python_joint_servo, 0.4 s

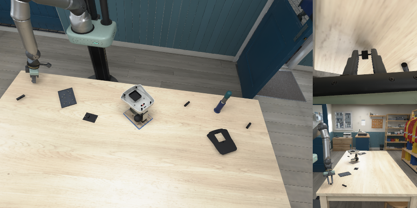R joints 19 52 -11 122 19 -12 16, 434 -264 785, 19 -32 -93, 86 51 0, 25. Torso joints 588. Base. Camera 1219 567 1788, -57 3 -82, -8 99 9
arm.servo_j([0.327, 0.912, -0.192, 2.124, 0.335, -0.212, 0.285])
arm.gripper.move(0.025)
torso.move(0.588)
base.move(0.000, 0.000, 0.000)

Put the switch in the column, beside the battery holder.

arm.servo_j([0.196, 1.007, -0.232, 2.212, 0.440, -0.605, 0.342])
arm.gripper.move(0.023)
